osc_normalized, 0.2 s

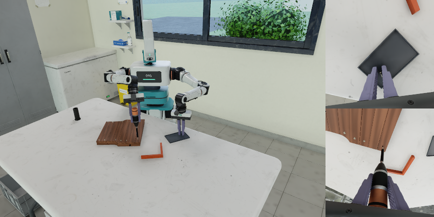R 685 13 184, 53 14 -84, -25 97 0, 36. L 558 287 25, 0 0 -100, -13 -99 0, 13. Base. Camera 1914 384 875, -89 -14 -44, -14 99 -4

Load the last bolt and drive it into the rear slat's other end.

[0.000, 0.000, 0.000, 0.000, 0.000, 0.000, 1.00, -0.070, 0.017, 0.136, 0.000, 0.000, 0.000, 0.69, 0.000, 0.000, 0.000]
